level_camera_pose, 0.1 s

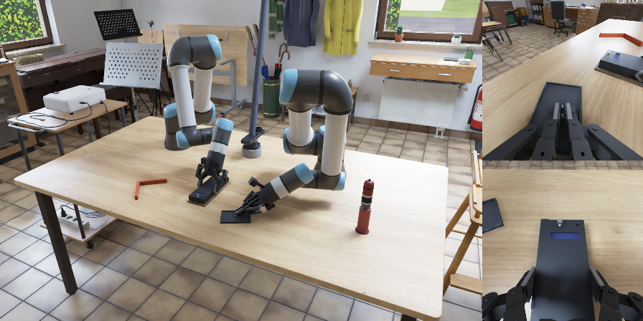R -156 787 1365, -27 82 -51, -89 0 46, 72. L -14 793 1194, -86 50 -12, -14 0 99, 8. Camera 819, -1 44 90, 100 2 0
R461697591473582449411500546072 L496698548414550488486500599008

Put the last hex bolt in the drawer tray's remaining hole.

R461697591474582449411500546060 L496697548414550488486500599007
